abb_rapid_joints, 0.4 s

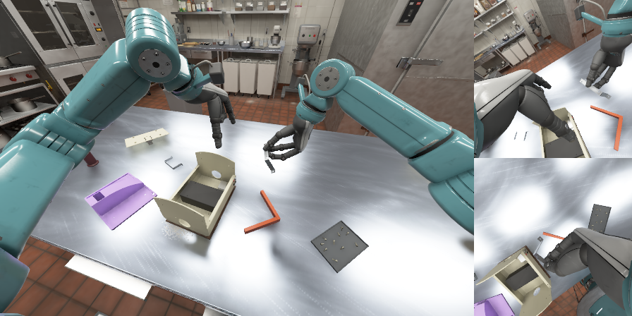R joints 98 11 -68 69 92 -96 140, 561 31 248, -13 81 -57, 7 -57 -82, 0, tips 16 39 124, 22 49 125, 4 51 125. L joints 93 43 -51 117 68 -97 70, 517 145 321, 0 -26 -97, -100 0 0, 72, tips 15 12 123, 15 -106 124, 6 -44 75. Torso joints 230. Base. Head 16 41. Camera 182 23 533, 73 20 -65, 27 -96 0
T_ROB_R: MoveAbsJ [97.8,11.1,-67.6,69.3,91.7,-95.9,140.4], vmax, fine, tool0;
T_ROB_R: g_MoveTo 0.0;
T_ROB_R: Set_thumb [15.9,39.0,124.0];
T_ROB_R: Set_index [21.8,48.7,125.1];
T_ROB_R: Set_middle [3.9,50.6,124.6];
T_ROB_L: MoveAbsJ [93.2,42.7,-51.3,117.1,68.3,-96.5,69.6], vmax, fine, tool0;
T_ROB_L: g_MoveTo 71.8;
T_ROB_L: Set_thumb [15.1,12.2,123.0];
T_ROB_L: Set_index [15.4,-105.7,123.5];
T_ROB_L: Set_middle [5.9,-43.5,74.5];
Set_torso [230.1];
Set_base [0.0,0.0,0.0];
Set_head [15.6,40.6];

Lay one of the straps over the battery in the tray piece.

T_ROB_R: MoveAbsJ [92.2,11.4,-63.9,81.4,91.6,-82.6,156.6], vmax, fine, tool0;
T_ROB_R: Set_thumb [18.2,56.3,117.2];
T_ROB_R: Set_index [19.8,39.7,121.4];
T_ROB_R: Set_middle [4.6,45.8,122.7];
T_ROB_L: MoveAbsJ [93.5,42.5,-51.2,117.1,68.4,-96.8,69.7], vmax, fine, tool0;
T_ROB_L: g_MoveTo 71.6;
T_ROB_L: Set_thumb [15.1,11.6,123.3];
T_ROB_L: Set_index [15.4,-105.1,124.4];
T_ROB_L: Set_middle [6.3,-42.9,75.1];
Set_torso [228.9];
Set_base [-0.2,0.0,0.0];
